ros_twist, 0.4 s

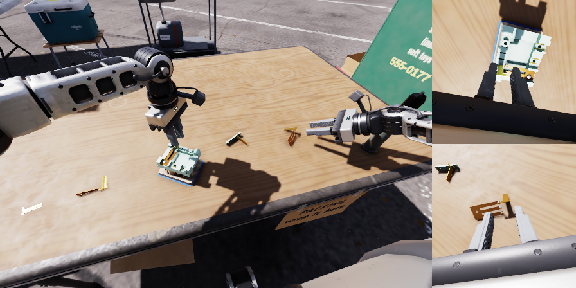R 468 -456 55, 62 53 -58, 66 -75 0, 34. L 491 -6 109, -6 -6 -100, -82 57 1, 22. Base. Head -15 49. Camera 115 -20 496, 63 -17 -75, -26 -97 0

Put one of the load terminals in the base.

right_twist: {linear: {x: 0.000, y: 0.000, z: 0.000}, angular: {x: 0.00, y: 0.00, z: 0.00}}
right_gripper: {position: 0.034}
left_twist: {linear: {x: -0.001, y: -0.001, z: -0.031}, angular: {x: 0.00, y: 0.00, z: 0.00}}
left_gripper: {position: 0.017}
cmd_vel: {linear: {x: 0.000, y: 0.000}, angular: {z: 0.000}}
head: {pan: 0.00, tilt: 0.00}
